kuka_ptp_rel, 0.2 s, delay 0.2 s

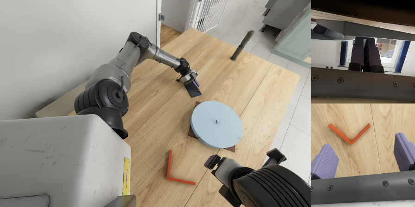R joints 85 14 -77 122 83 -99 67, 362 38 274, 13 11 -98, 64 -77 0, 94. L joints 33 77 -67 72 -12 45 -111, 475 540 34, 58 -64 -50, 75 67 0, 5. Torso joints 539. Base. Camera 165 66 671, 4 49 -87, 100 -8 0

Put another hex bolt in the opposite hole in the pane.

L: PTP_REL {A1 1.94, A2 2.25, A3 -0.15, A4 5.77, A5 -9.06, A6 -3.59, A7 -2.24}
L: GRIP(0.5)
